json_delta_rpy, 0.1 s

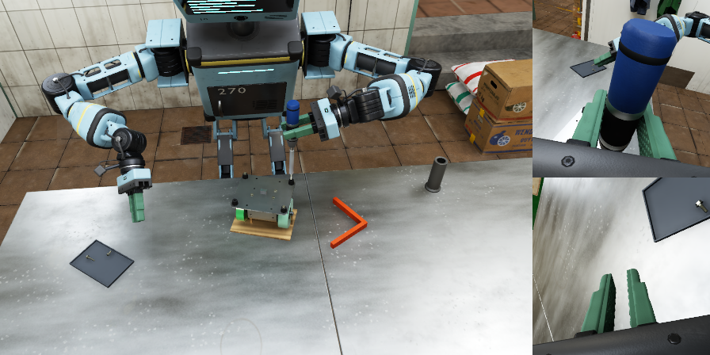R 587 -315 109, 77 8 -63, -44 -64 -63, 14. L 506 92 302, 3 -97 -25, -100 -3 0, 31. Base. Camera 1383 -7 948, -74 3 -67, 7 100 -3

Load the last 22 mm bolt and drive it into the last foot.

{"right": {"position": {"x": 2.8, "y": -8.0, "z": -2.4}, "rotation": {"roll": 1.1, "pitch": 2.3, "yaw": -3.0}}, "left": {"position": {"x": 0.1, "y": -0.1, "z": -0.3}, "grip": 0.00}}
